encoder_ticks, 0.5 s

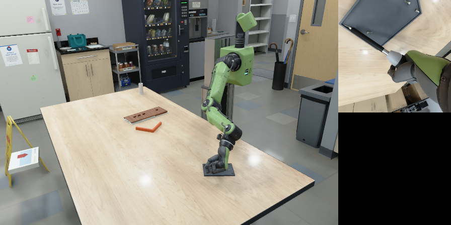R joints 25 50 57 -68 -70, 425 -748 79, -30 -94 -18, 55 -1 -83, 0, tips 35 64 102, 20 38 68, 5 37 67, -10 34 61. Torso joints 623. Base. Camera 1064 -1468 778, -71 59 -40, 65 76 -4
2329,2620,2697,1279,1247,0,35,64,102,20,38,68,5,37,67,-10,34,61,623,0,0,2048

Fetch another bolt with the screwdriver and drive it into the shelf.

2312,2625,2717,1269,1258,0,35,65,101,21,44,58,6,46,58,-10,44,53,623,0,0,2048
